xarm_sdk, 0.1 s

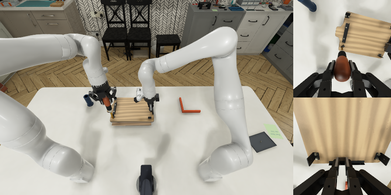R 413 -35 868, 0 -10 -100, 100 3 0, 15. L 352 209 1027, -1 -1 -100, 22 -98 1, 34. Camera -84 -1 1581, 63 -1 -77, -1 -100 0
right.set_servo_cartesian([412.8, -35.1, 867.9, -179.8, 5.5, 91.9])
right.set_gripper_position(145)
left.set_servo_cartesian([351.9, 209.2, 1026.9, 179.6, 0.5, 12.6])
left.set_gripper_position(342)

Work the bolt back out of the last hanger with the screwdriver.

right.set_servo_cartesian([413.6, -39.6, 865.8, -179.9, 6.2, 91.9])
right.set_gripper_position(143)
left.set_servo_cartesian([352.0, 212.0, 1030.9, 179.8, -0.2, 12.7])
left.set_gripper_position(0)
